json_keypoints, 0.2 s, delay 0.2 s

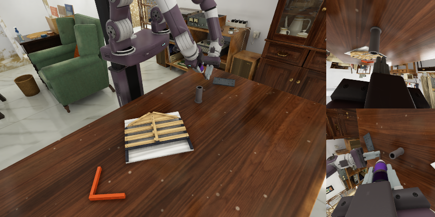R 451 -64 1025, 7 65 -75, 5 -76 -65, 35. L 461 53 908, 7 -71 -70, 100 1 8, 2. Base. Camera 753 -846 1423, -44 64 -63, 84 53 -5
{"right": {"points": [443.2, -142.8, 1115.3, 449.7, -43.8, 1042.5, 452.5, -85.1, 1007.0]}, "left": {"points": [452.6, 137.8, 992.7, 471.4, 53.1, 909.1, 449.7, 52.9, 907.3]}, "base": [0.0, 0.0, 0.000]}

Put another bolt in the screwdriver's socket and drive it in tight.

{"right": {"points": [441.5, -139.4, 1113.0, 449.1, -53.3, 1029.2, 450.1, -68.4, 1016.1]}, "left": {"points": [451.5, 137.9, 993.9, 469.5, 53.2, 910.2, 449.6, 53.0, 908.5]}}
